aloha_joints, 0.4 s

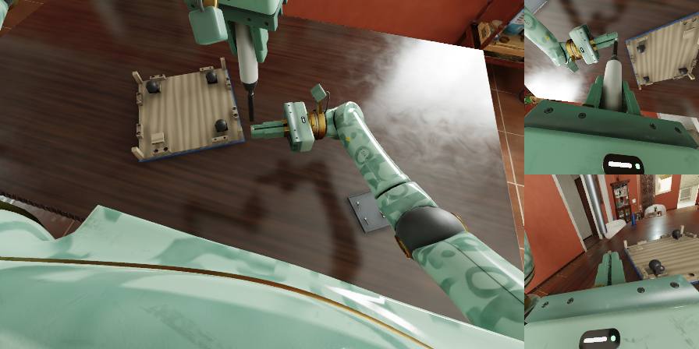R joints 46 -1 -44 53 145 -96 113, 436 123 896, -42 91 0, 91 42 0, 3. L joints 101 37 -71 123 133 -130 126, 436 130 1098, 30 -3 -95, 9 100 0, 30. Torso joints 307. Base. Camera 138 18 1321, 42 13 -90, 29 -96 0
[1.767, 0.651, -1.231, 2.150, 2.319, -2.271, 2.198, 0.27, 0.811, -0.016, -0.763, 0.931, 2.531, -1.683, 1.974, 0.02, 0.307, 0.000, 0.000, 0.000]

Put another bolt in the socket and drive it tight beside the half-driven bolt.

[1.721, 0.658, -1.237, 2.171, 2.264, -2.254, 2.189, 0.00, 0.811, -0.015, -0.763, 0.932, 2.531, -1.683, 1.974, 0.05, 0.307, 0.000, 0.000, 0.000]
